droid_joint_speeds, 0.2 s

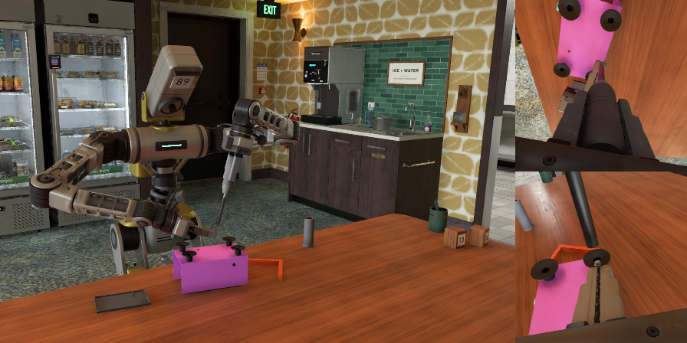R joints 66 49 -89 108 -64 16 -56, 450 -12 937, 26 89 -38, 96 -24 10, 2. L joints 100 29 -75 92 -74 93 149, 449 49 1111, 2 -29 -96, 99 -12 6, 32. Torso joints 409. Base. Camera 1692 -629 1411, -83 52 -20, 53 85 2

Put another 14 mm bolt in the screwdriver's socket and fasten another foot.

[0.01, 0.00, -0.01, 0.00, -0.01, 0.00, 0.01, 1.00, -0.08, 0.00, -0.04, 0.02, -0.04, -0.07, 0.00, 0.80, 0.000, 0.000, 0.000, 0.00]
